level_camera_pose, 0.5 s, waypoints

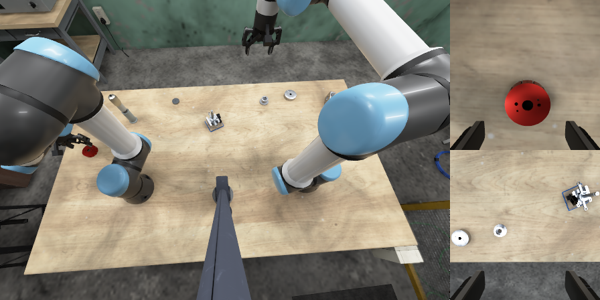R 141 476 643, 0 100 -1, -100 0 -6, 85. L -732 758 339, 1 100 0, -99 1 -10, 85. Camera 839, 0 92 38, 100 0 0
R535619411500600499400500494085 L317690335501600500401501490085

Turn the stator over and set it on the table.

L316704334500600500401500490085
